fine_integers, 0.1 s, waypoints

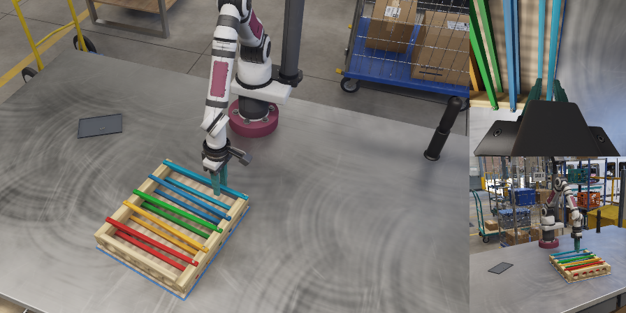R 356 28 823, 0 1 -100, -98 17 0, 24. Camera 1027 354 1741, -63 -26 -73, -36 93 -2
35573,2843,82297,-20159,24058,118,2417

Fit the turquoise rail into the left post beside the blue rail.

35584,2812,82362,-20205,24067,141,1917
